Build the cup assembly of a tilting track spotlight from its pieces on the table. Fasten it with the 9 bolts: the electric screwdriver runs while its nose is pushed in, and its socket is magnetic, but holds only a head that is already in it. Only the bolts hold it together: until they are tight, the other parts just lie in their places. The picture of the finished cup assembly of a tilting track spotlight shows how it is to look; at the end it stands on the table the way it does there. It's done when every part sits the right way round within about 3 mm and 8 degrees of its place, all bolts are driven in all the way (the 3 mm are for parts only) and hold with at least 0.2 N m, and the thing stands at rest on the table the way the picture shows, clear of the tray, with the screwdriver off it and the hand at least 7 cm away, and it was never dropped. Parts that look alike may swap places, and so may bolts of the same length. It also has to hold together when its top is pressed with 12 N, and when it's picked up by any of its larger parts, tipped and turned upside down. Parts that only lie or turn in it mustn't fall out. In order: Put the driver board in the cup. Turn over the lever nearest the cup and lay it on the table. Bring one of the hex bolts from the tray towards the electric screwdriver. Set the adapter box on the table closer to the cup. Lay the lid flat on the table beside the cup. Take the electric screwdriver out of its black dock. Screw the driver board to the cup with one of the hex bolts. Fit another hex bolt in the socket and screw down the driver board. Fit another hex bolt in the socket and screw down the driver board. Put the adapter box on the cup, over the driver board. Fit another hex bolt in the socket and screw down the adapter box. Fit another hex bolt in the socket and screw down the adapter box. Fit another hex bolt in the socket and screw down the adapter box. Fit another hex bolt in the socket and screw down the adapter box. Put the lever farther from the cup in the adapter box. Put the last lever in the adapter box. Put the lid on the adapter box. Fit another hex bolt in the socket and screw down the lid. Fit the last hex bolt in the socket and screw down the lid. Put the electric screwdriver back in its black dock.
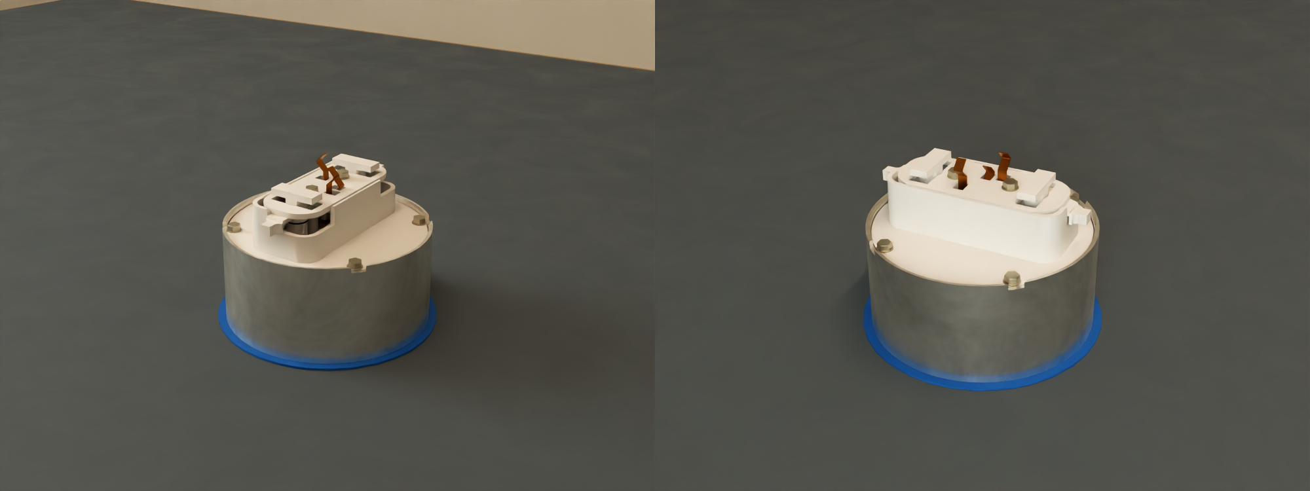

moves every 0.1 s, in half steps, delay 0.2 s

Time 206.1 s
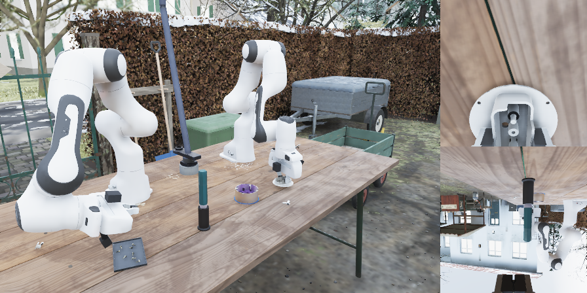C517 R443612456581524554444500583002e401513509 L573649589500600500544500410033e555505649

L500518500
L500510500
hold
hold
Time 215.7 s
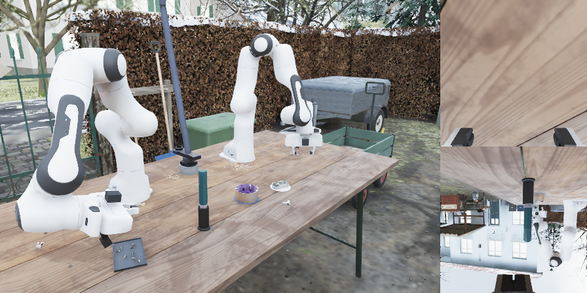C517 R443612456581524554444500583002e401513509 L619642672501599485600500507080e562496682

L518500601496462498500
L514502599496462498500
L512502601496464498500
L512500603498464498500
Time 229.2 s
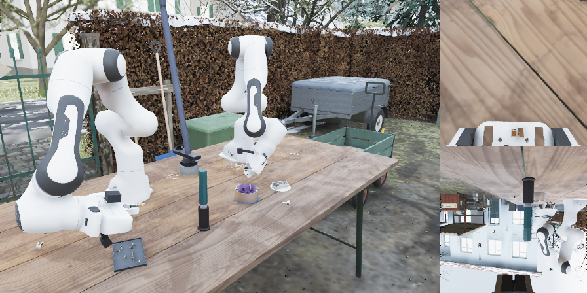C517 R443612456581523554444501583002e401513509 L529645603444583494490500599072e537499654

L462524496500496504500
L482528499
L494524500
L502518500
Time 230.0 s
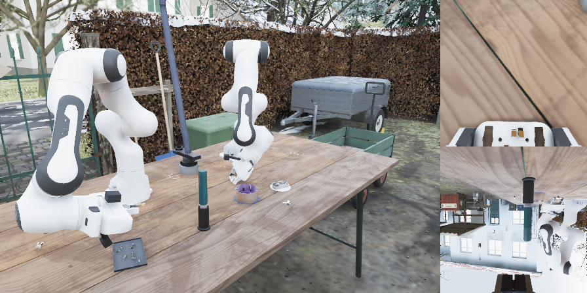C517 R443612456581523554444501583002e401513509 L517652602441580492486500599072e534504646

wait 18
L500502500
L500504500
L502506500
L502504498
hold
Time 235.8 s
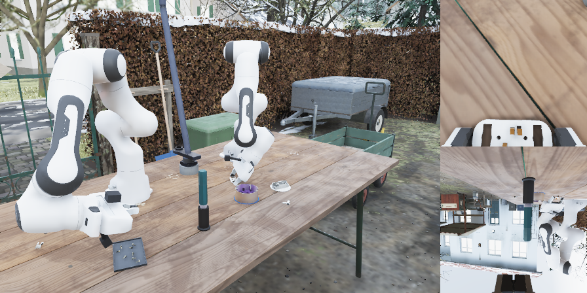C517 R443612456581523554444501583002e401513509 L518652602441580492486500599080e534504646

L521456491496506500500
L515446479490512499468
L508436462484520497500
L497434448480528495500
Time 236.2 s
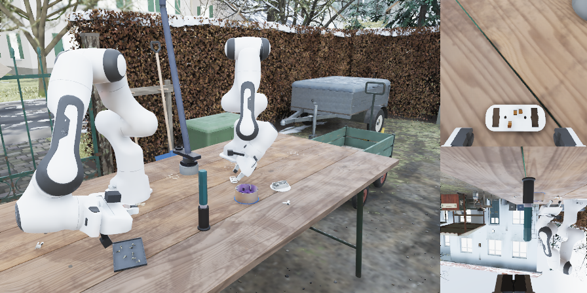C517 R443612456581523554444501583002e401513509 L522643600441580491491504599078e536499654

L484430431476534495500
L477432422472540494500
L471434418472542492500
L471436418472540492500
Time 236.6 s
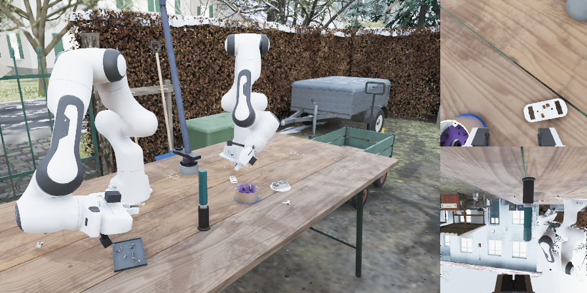C517 R443612456581523554444501583002e401513509 L519629586442581492516521596048e536496662

L473436420472540492500
L475434420472540492500
L473430418472540492500
L473430416472542492500
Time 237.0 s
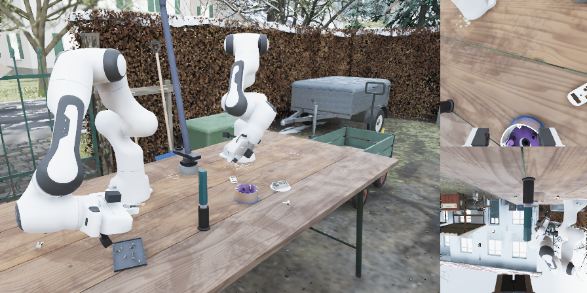C517 R443612456581523554444501583002e401513509 L514615569445583493546537580048e535496662

L471434418473542490500
L469440418475542488500
L469440418475542486500
L469442418477542487500
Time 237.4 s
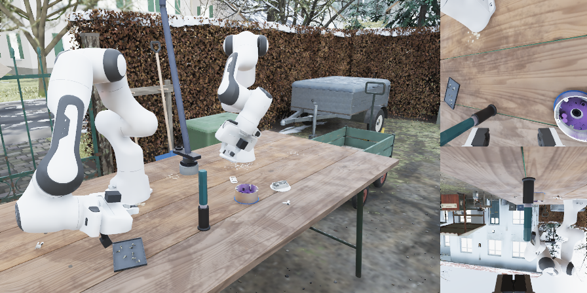C517 R443612456581523554444501583002e401513509 L507600551450586494572546553048e534498658

L467446416477544485500
L465454414479544483500e481530447
L464460408481546479500
L462466405486546473500
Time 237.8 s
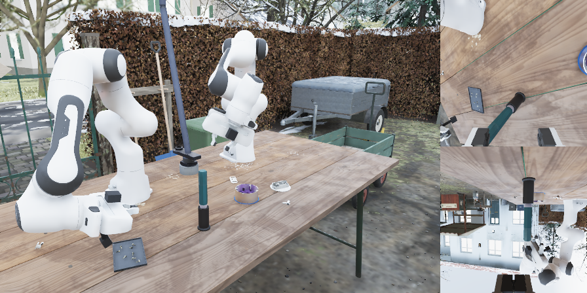C517 R443612456581523554444501583002e401513509 L501588533459591495589541518048e531503648

L462478407490544469500
L461492411492540467500
L465512420496534466500
L470532434498526466500
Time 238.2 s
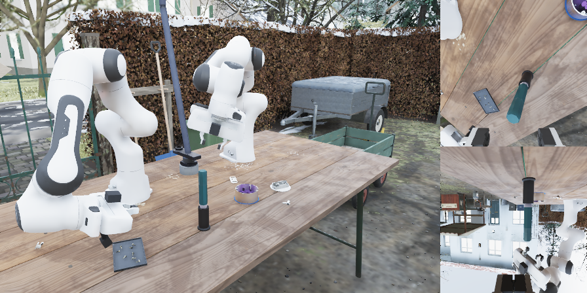C517 R443612456581523554444501583002e401513509 L493583513479598498596520483048e525517631

L479554455500516474500
L490562473501508482500
L499558488
L498542496
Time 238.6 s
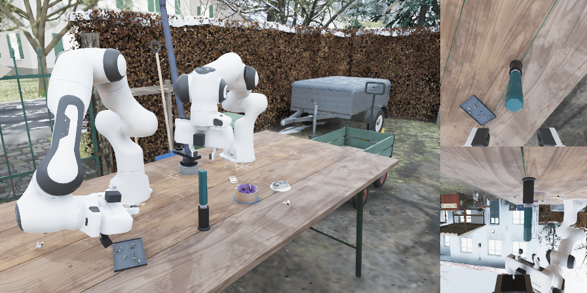C517 R443612456581523554444501583002e401513509 L489592502499600500595501469048e518537619

L498520500498500500500
hold
hold
R500500500
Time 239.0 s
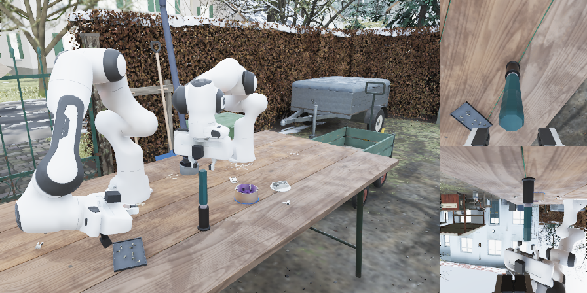C517 R443612456581523554444501583002e401513509 L488598502500600500595500469048e517538618

hold
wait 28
L500504500
L500510500
L500518500
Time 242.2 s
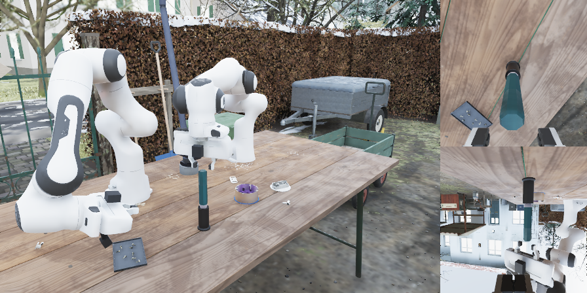C517 R443612456581523554444501583002e401513509 L488598502500600500595500469048e517538619

L502528504
L502534504
L500532502
L498524500
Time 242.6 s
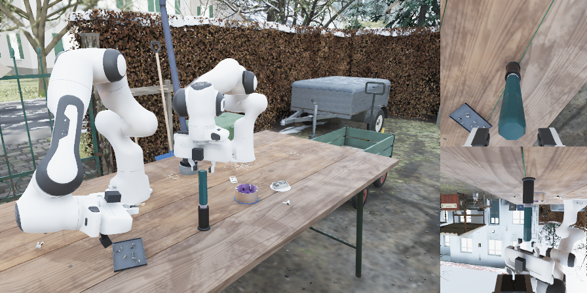C517 R443612456581523554444501583002e401513509 L488603502500600500595500469048e517538618

L498514500
L498506500
hold
L500502500500500500460
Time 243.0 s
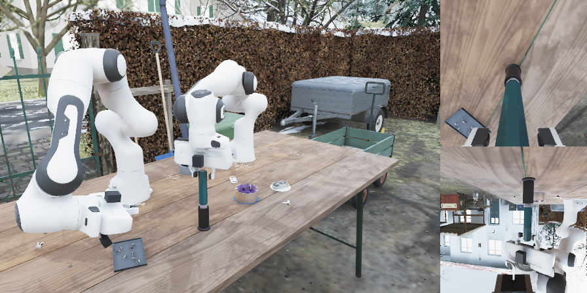C517 R443612456581523554444501583002e401513509 L488607503500600500595500469048e517538618

L500500500500500500460
L500500500500500500460
L500500500500500500460
L500500500500500500472
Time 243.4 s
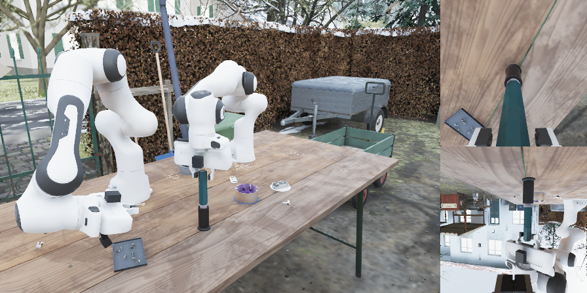C517 R443612456581523554444501583002e401513509 L488607502500600500595500469028e517539618

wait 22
L500496500
L500492500
L500476500
L498454500
L498430500
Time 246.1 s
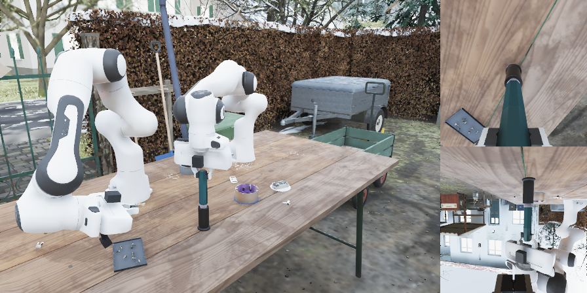C517 R443612456581523554444501583002e401513509 L488606503500600500595500469028e517538618

L500414500
L508406504500502500500
L517406513500504500500
L528418526500506500500
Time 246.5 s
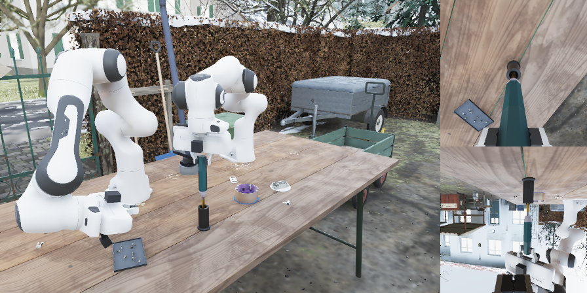C517 R443612456581523554444501583002e401513509 L488589503500600500595500468028e518535620

L542436541500508500500
L557454554500510500500
L570466564500512500500e528412572
L574472573502514500500
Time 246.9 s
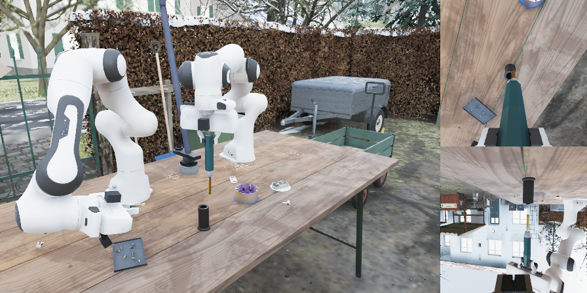C517 R443612456581523554444501583002e401513509 L497575511500600499593499462028e523520629

L576472575502514500500
L576470575500512500500
L573472577500512500500
L571474577502514498500
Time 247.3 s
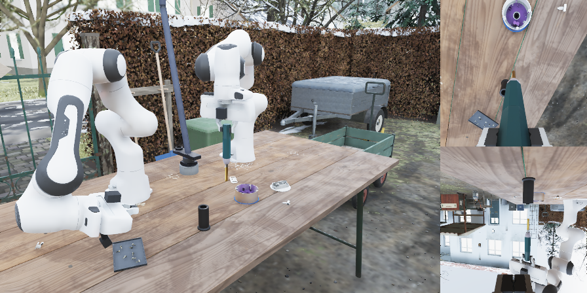C517 R443612456581523554444501583002e401513509 L513570527500600499588500453028e529504646

L567478578502514498500
L565478578502512500500
L565478578500512500500
L567480576502512500500
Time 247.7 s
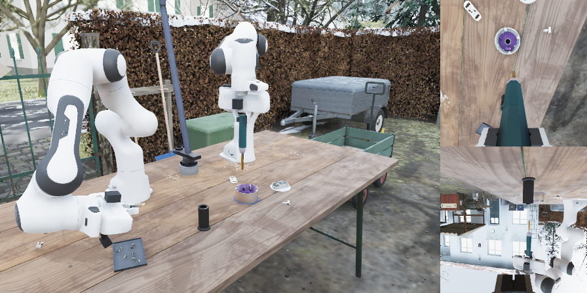C517 R443612456581523554444501583002e401513509 L528565544500600499583499444028e534496663

L566480574502512500500
L560482566502510500500
L547484553500508500500
L532490536
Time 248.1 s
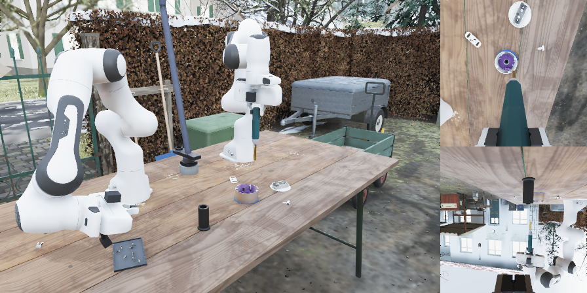C517 R443612456581523554444501583002e401513509 L541562560500600499577500437028e537492679

hold
L502496502502500498500
hold
L500498498
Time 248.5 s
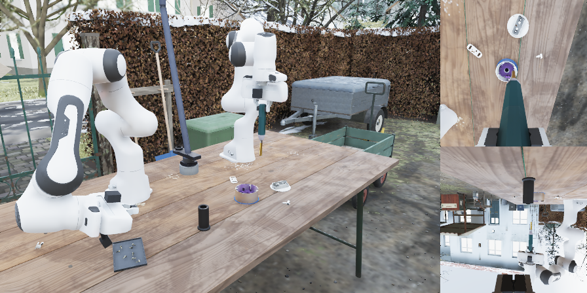C517 R443612456581523554444501583002e401513509 L545561565500600500576500435028e538491684

hold
R500500500
hold
hold
hold
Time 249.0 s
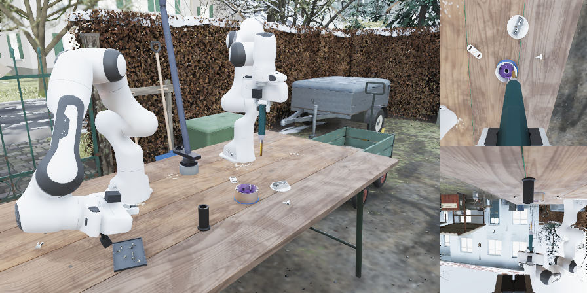C517 R443612456581523554444501583002e401513509 L545561565500600500576500435028e538491683

hold
R504492502
R510480505
R518460507
R523444509500500502500
R535424514500502502500
R545414521500502500500
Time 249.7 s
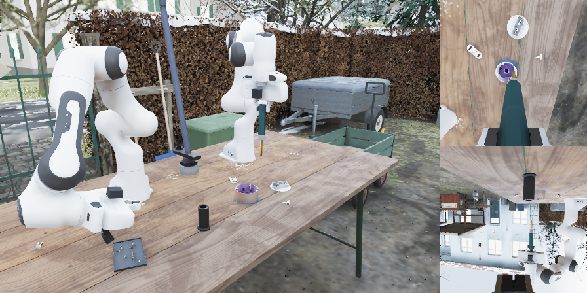C517 R445606457581523554444500583002e402509514 L545561565500600500576500435028e538491683

R555416525498502500500
R560426528500504500500
R570440534500504498500
R578452543500504498500
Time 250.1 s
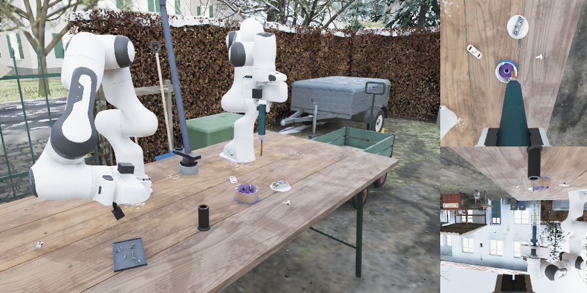C517 R456588462582524552446500584002e406500528 L545561565500600500576500435028e538491683

R583464551500506500500
R583470557500506500500
R580478563500506500500
R576486567500506500500
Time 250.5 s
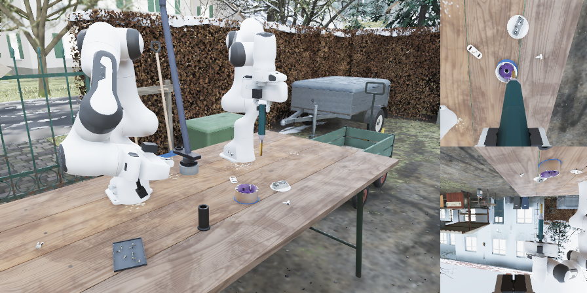C517 R472579472584523550449500586002e411494541 L545561565500600500576500435028e538491683

R572494571500506500500
R570502574500506500500
R567514578500506502500
R565524578500506502500
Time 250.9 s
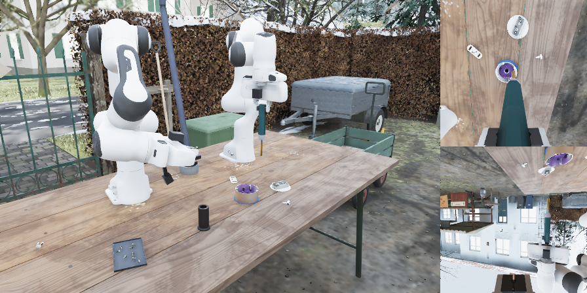C517 R489576487586523546453500588002e413492555 L545561565500600500576500435028e538491683

R557532578500506500500
R549536577498506500500e512500539
R545540579498506500500
R543544581500504502500
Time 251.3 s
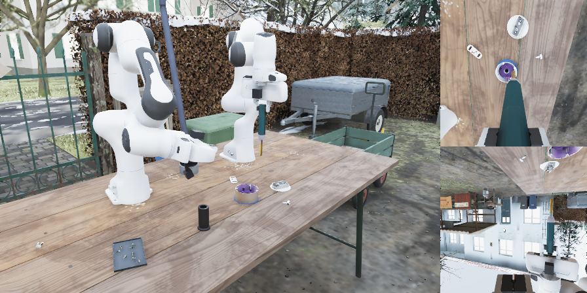C517 R502581504587523543456499590002e415492564 L545561565500600500576500435028e538491683

R539554577502504502500
R536564572500504500500
R528576564500504500500
R523584553
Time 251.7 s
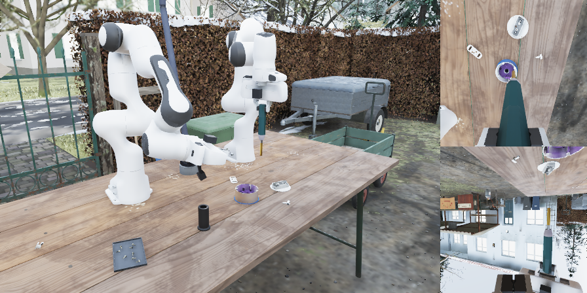C517 R511592520589524540459499591002e418492564 L545561565500600500576500435028e538491683

R517588543500502502500
R514586535500502500500
R512574529502502500500
R511560525502502502500
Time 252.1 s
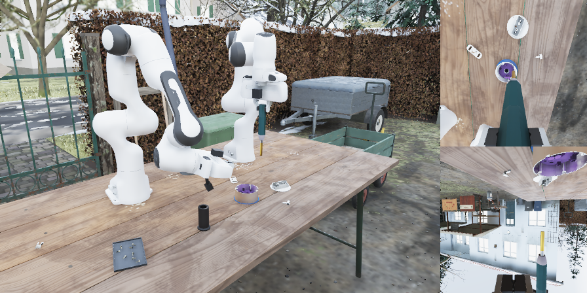C517 R516610531589524538461500592002e426495547 L545561565500600500576500435028e538491683

R507536516
R502514506
hold
hold
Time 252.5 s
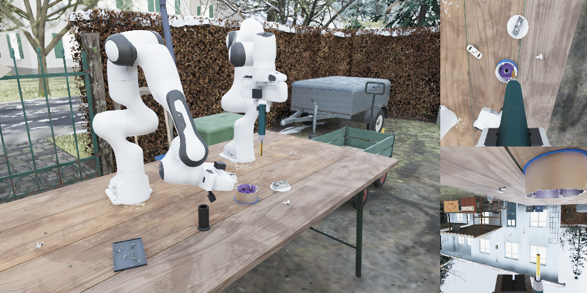C517 R517621536590524537462499593002e430499537 L545561565500600500576500435028e538491683

hold
hold
L494498494
L487500485
L472502472
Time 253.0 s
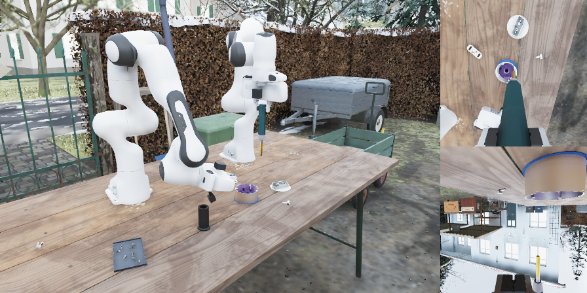C517 R517621536590524537462499593002e430499538 L545560564500600500576500435028e538491683

L458502461
L443504448
L434506436
L428508429500502502500
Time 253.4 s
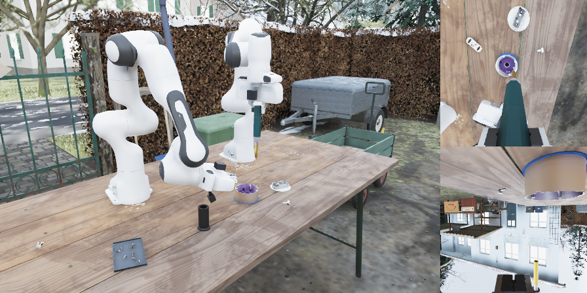C517 R517621536590525537462499593002e430499538 L537561556500600500576500435028e536493675

L426506431
L434508438
L443510442
L461512456
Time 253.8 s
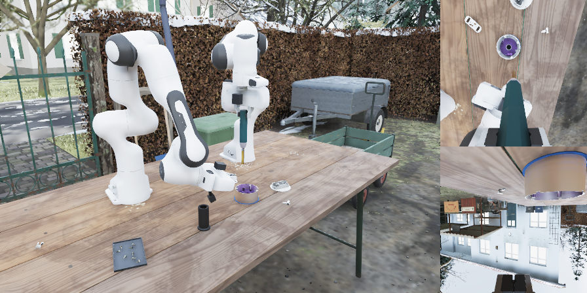C517 R517621536590525537462499593002e430499538 L522563541500600500576501435028e533497660

L472510472
L485504485
hold
hold
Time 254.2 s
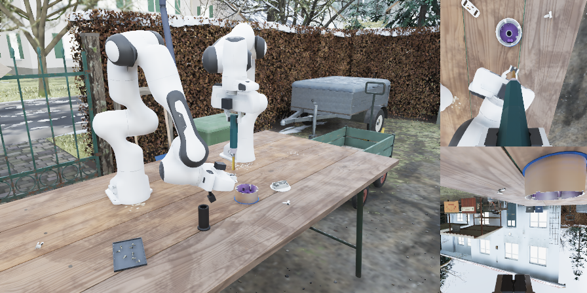C517 R517621536590524537462499593002e430499538 L515565534500600500576500435028e531500653

hold
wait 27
L502500500500498500500
L504500502500496500500
L508504504500494500500
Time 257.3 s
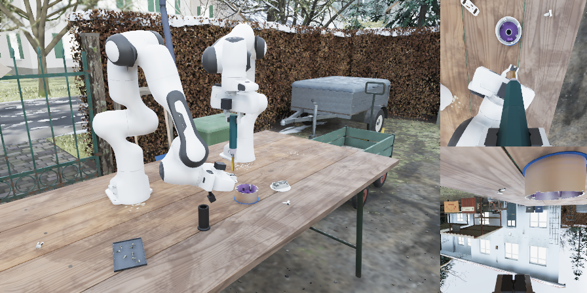C517 R517621536590524537462499593002e430499538 L515565534499600500576500435028e531500653

L512508505500492500500
L512514505500494500500
L508510504500496502500
L502506504
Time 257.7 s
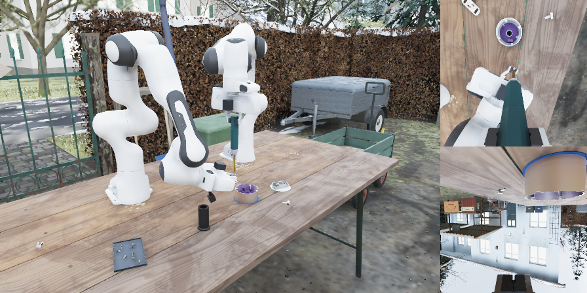C517 R517621536590524537462499593002e430499538 L517567535500600500579500439028e532500654

L502504500
hold
L500502500
hold
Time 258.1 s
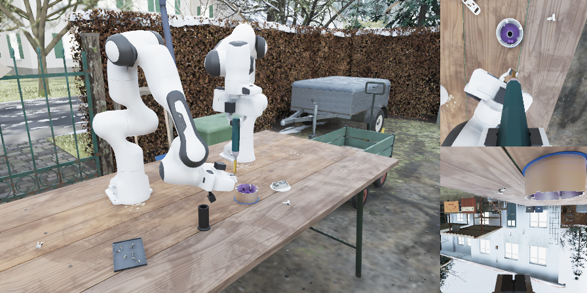C517 R517621536590524537462499593002e430499538 L518569535499600500580501439028e532500654

L500502500
L500502500
hold
hold
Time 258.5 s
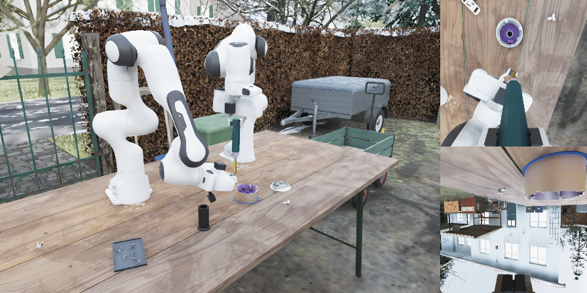C517 R517621536590524537462499593002e430499538 L518570535499600500580501439028e532500654

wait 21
L500498500
L500496502
hold
L502498500
L502498500
hold
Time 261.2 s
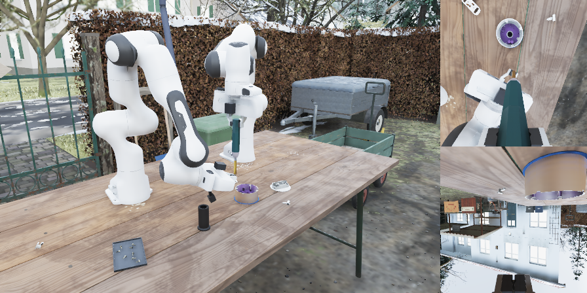C517 R517621536590524537462499593002e430499538 L518570536499600500580501439028e532500654

L500498500
hold
L498500500
hold
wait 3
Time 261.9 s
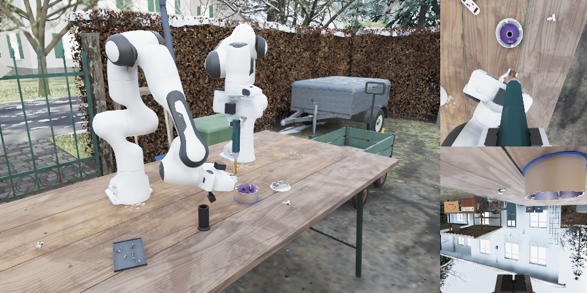C517 R517621536590524537462499593002e430499538 L518570536499600500580501439028e532500654

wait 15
L500496500
L498494500500498500500
L500496500500490500500
L500498498500484500500
L502500500
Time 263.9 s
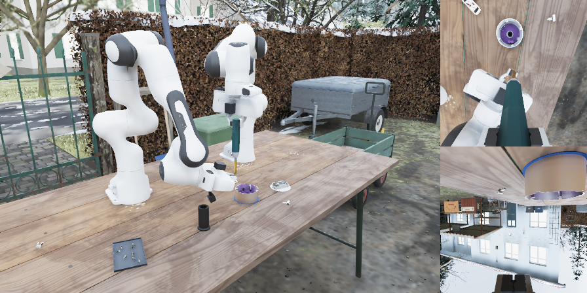C517 R517621536590524537462499593002e430499538 L518569536499600500581501442028e532500654

L500502502
hold
L500500500
hold
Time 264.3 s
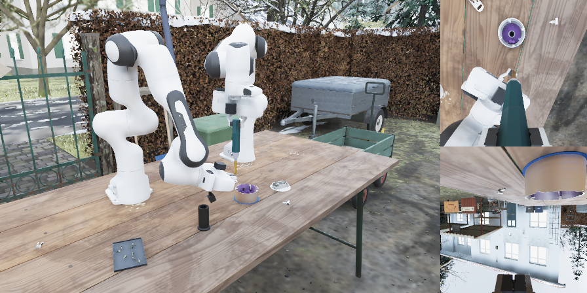C517 R517621536590524537462499593002e430499538 L518570536499600500584501446028e532500654

hold
hold
L500498500
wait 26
R500500500500500500514
R500500500500500500508
hold
